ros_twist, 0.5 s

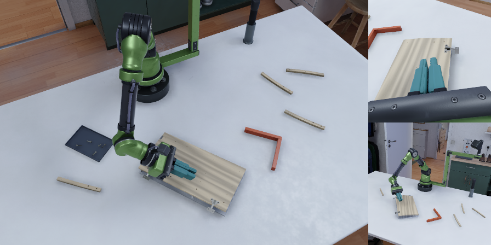R 465 -50 97, 54 68 -50, 79 -61 1, 6. Camera 854 -260 967, -53 26 -81, 45 90 0

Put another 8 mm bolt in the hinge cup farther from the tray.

twist: {linear: {x: 0.107, y: 0.093, z: -0.035}, angular: {x: 0.37, y: -0.23, z: 0.41}}
gripper: {position: 0.000}
